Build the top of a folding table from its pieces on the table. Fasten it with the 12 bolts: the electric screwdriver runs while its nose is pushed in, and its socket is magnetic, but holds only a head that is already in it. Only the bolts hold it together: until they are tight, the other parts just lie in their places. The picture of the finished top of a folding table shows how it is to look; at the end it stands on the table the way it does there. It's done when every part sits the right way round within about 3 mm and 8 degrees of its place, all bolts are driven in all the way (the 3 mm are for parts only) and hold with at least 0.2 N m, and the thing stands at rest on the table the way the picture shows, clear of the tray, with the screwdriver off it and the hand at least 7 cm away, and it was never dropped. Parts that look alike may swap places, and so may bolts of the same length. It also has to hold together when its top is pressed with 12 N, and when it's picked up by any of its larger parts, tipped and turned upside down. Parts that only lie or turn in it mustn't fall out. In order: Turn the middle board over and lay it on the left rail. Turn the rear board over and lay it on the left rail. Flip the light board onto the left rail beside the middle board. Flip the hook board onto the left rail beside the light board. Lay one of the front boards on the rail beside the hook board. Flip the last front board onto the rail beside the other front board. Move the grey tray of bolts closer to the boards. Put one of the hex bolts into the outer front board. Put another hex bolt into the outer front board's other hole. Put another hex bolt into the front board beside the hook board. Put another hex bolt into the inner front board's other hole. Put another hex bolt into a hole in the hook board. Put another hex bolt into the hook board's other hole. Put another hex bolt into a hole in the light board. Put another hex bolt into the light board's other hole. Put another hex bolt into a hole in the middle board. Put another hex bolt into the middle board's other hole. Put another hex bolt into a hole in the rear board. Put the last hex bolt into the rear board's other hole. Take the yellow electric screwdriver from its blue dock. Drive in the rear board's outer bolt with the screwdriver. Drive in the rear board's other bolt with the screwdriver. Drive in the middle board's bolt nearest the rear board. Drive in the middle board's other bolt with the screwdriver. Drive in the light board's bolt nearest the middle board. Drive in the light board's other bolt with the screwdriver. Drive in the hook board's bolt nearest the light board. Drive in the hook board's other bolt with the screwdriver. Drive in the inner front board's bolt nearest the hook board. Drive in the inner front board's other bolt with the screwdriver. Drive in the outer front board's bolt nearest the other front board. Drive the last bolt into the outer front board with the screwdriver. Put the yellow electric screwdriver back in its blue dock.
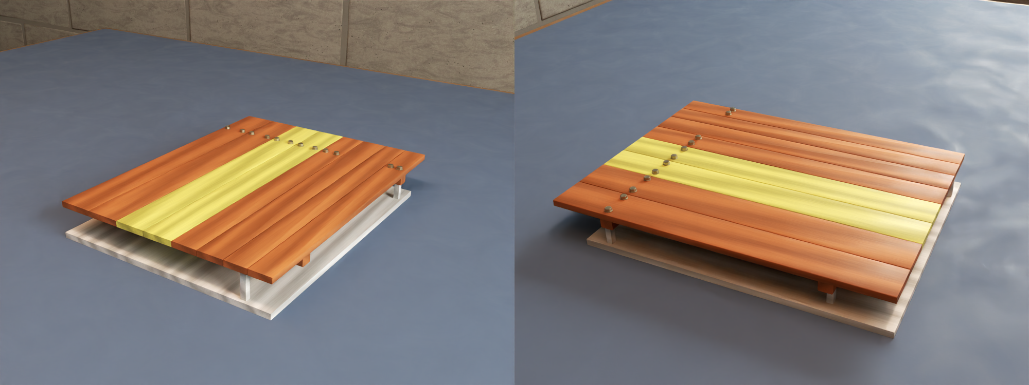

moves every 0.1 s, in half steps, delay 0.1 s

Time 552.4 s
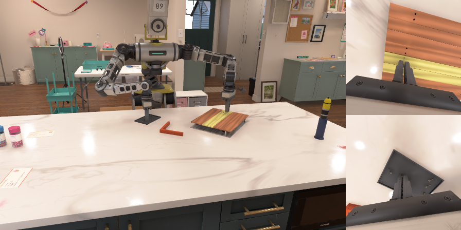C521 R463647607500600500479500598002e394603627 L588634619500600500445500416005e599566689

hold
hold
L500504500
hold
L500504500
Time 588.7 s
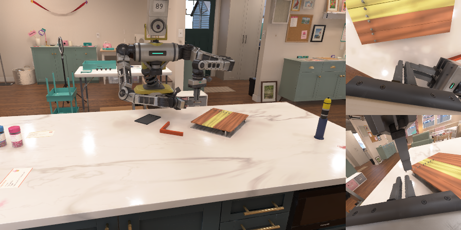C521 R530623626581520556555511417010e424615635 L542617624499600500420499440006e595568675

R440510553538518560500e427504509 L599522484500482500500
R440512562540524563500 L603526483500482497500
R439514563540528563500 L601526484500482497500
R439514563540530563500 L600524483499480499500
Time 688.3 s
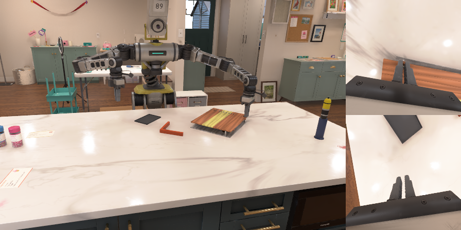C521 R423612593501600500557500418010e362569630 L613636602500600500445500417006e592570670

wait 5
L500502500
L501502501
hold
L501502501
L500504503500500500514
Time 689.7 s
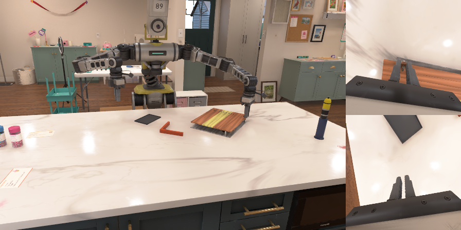C521 R423612593501600500557500418010e362569630 L614637602500600500445500417015e592570671

hold
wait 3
L499496499
L500488500
L499478501
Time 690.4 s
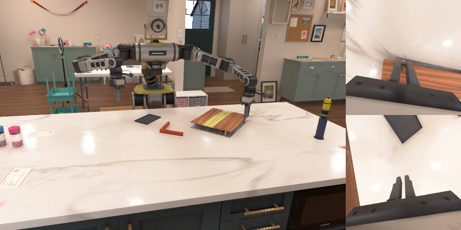C521 R423612593500600500557500418010e362569630 L613636602500600500445500417015e592570670

L500472503
L501476501
L500482500
L500492500
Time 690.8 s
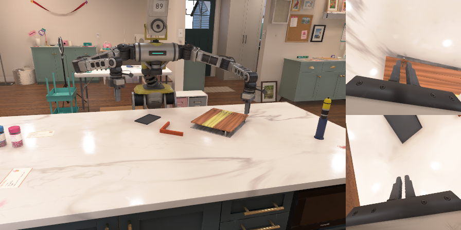C521 R423612593501600500557500418010e362569630 L614631602500600499445500417015e593568671

hold
hold
L500500500
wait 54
L500496500
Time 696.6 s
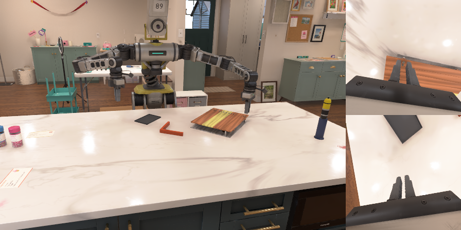C521 R423612593501600500557500418010e362569630 L614630602500600500445500417015e593568672

L501488499
L503478495495502497500
L508470488489506491540
L517466480481512485540
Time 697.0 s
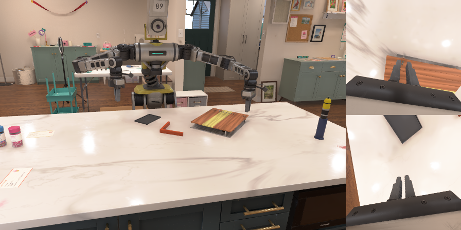C521 R423612593501600500557500418010e362569630 L615626601503600496443498418030e594567673

L526468472470518479540
L534470466463520471534
L538472461461522465500
L538474458460524461500
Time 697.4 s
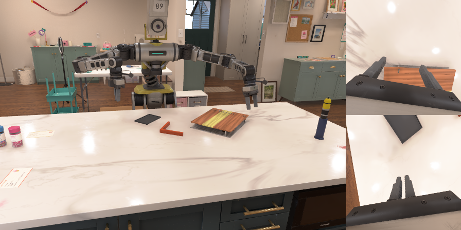C521 R423612593501600500557500418010e362569630 L620620595518595473433492426090e597565679

L539474460460524458500
L534476466464520460500
L527476470469516466500
L520482477476512473500
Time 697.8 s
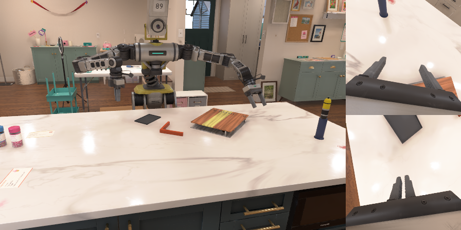C521 R423612593501600500557500418010e362569630 L628614586538573443419496442090e599565689

L514488485484508482500
L509494492492504491500
hold
L501500499499500499500
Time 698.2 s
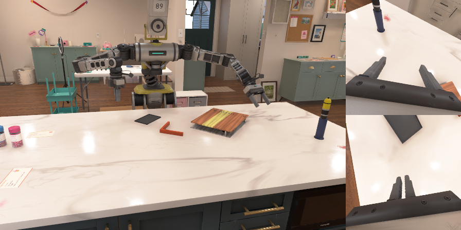C521 R423612593501600500557500418010e362569630 L630612584541565436416499445090e599566690

L500500500
hold
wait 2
R499500501 L497500497 B499500496
R493500504500502500500 L492500488500502500500 B498500490
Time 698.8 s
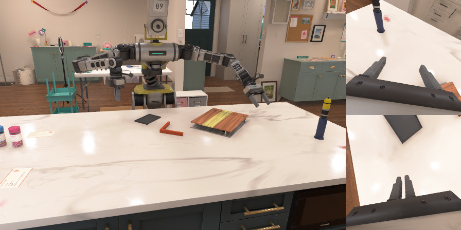C521 R423612593501600500557500418010e362569630 L630612584542564436416499445090e599566690

R484500506500504500500 L483498478500504500500 B496500482
R478500509500506500500 L475498469500506500500 B494500474
R475500511500506500500 L471500464500506500500 B492500467
R475500514500506500500 L469500466500506500500 B491500460
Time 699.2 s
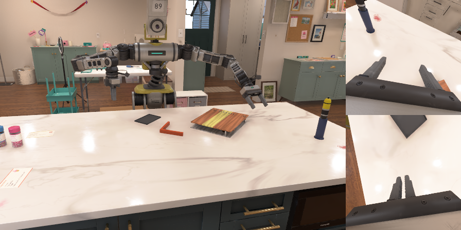C521 R415612598500600500551500414010e356567640 L620612574536564433412499452090e597567682

R476500516500506500500 L469498469501506499500 B489501454
R478500514500506500500 L468498470500506500500 B488501448
R481500515500506500500 L469500474500506500500 B487501442
R481500515500506500500 L470500476500506500500 B486501436
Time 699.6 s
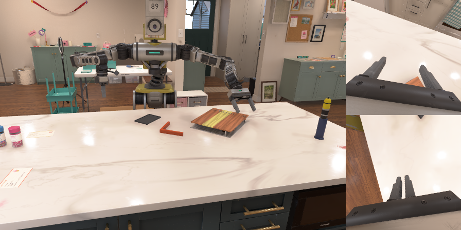C521 R396612615500600500535500406010e345565666 L594612553524564427405499468090e590568664

R484500515500506500500 L469500477500506500500 B484501431
R484500515 L471498483500504500500 B483501428
R488500514500504500500 L474500489500504500500 B483501424
R491500511500504500500 L476500492 B483501421
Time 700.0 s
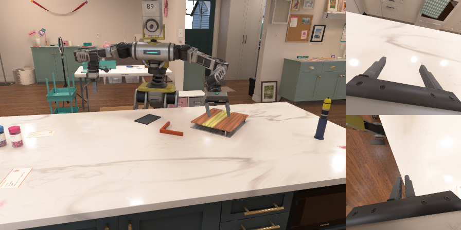C521 R376612642500600500511500401010e339562704 L553612534506565424400499492090e575569643

R494500511501504501500 L479500492500504500500 B482501419
R495500510 L482500495 B481501417
R497500508500502500500 L487500498 B481502416
R498500507 L493500498 B481502416
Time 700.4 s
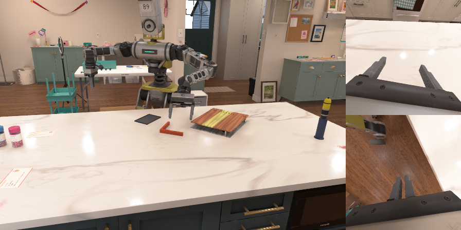C521 R362612677500600500484500401010e343560746 L504612525485565425402499519090e554570625

B481502417
L499498501 B481501417
R500500497 L501498501 B481501419
R499500496 L506500500 B482501422
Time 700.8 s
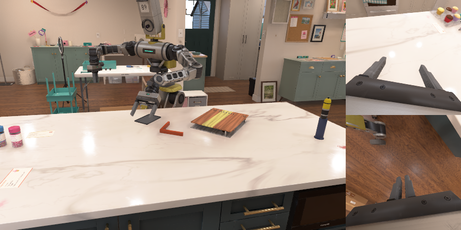C521 R359612713500600500459500409010e358560786 L457612531467565431410499543090e531570614

R500500492500498500500 L514500498 B483501425
R502500487 L520500495499498501500 B484501429
R501500486500496500500 L522500494 B485501433
R499500484 L525502491500496500500 B486501438
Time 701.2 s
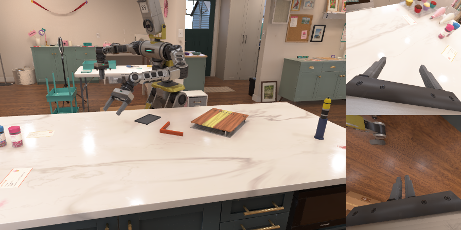C521 R364612747500600499438500421010e383561820 L417612547451564441423499564090e507570610

R498500483500496500500 L528502489501496499500 B487501443
R497500481501496499500 L530500486500496500500 B489501449
R497500479500494500500 L533500486500494500500 B490500456
R496500477500494500500 L536502484500494500500 B491500462
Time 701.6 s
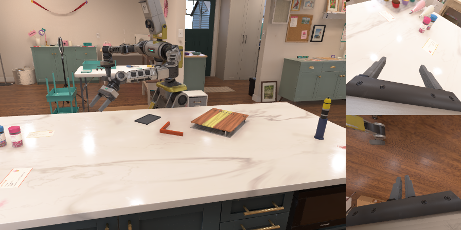C521 R372612766500600500428500430010e399564834 L397612560443564448432499574090e496569610

R493500477500494500500 L536500484500494500500 B493500469
R493500474500494500500 L538498479500494500500 B495500477
R493500471501494501500 L540502475500494500500 B497500484
R494500473501494501500 L541502477500494500500 B498500491
